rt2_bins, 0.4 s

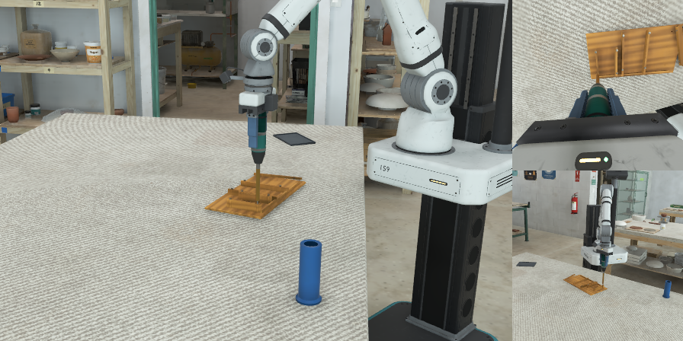R 500 -189 950, 0 0 -100, -94 -35 0, 35. Base. Camera 1557 851 1335, -68 -67 -30, -71 71 1

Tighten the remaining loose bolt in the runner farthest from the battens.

0 127 128 123 128 128 128 196 128 128 128
